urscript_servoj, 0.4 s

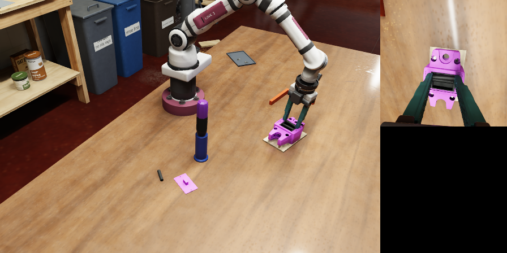R joints -2 45 88 -14 63 90, 431 24 828, -12 3 -99, 95 -28 -12, 41. Camera 630 -968 1528, -42 68 -61, 85 53 0
servoj([-0.0358, 0.7937, 1.5305, -0.2485, 1.0927, 1.5649])
rq_move(123)

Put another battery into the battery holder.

servoj([-0.0475, 0.7583, 1.6066, -0.2368, 0.9730, 1.6294])
rq_move(154)
